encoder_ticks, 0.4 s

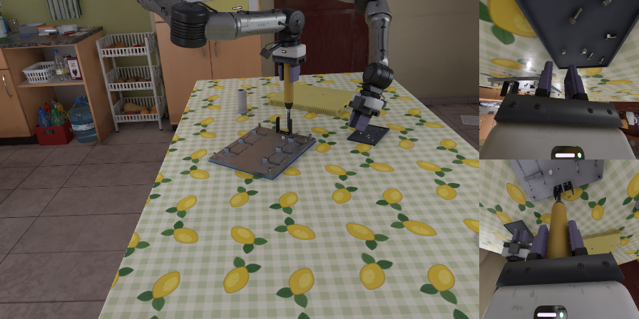R joints 78 7 -95 103 77 -86 -14, 396 79 212, 0 0 -100, -93 -37 0, 31. L joints 79 43 -125 80 122 -34 106, 529 264 40, 1 -43 -90, 100 2 0, 24. Torso joints 394. Base. Camera 1434 -613 571, -80 38 -47, 46 89 -6
2941,2124,962,3220,2928,1071,1887,31,2947,2532,629,2955,3441,1658,3249,24,394,0,0,2048

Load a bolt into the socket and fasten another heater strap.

2939,2124,960,3219,2925,1072,1886,0,2938,2529,634,2945,3443,1657,3242,9,394,0,0,2048
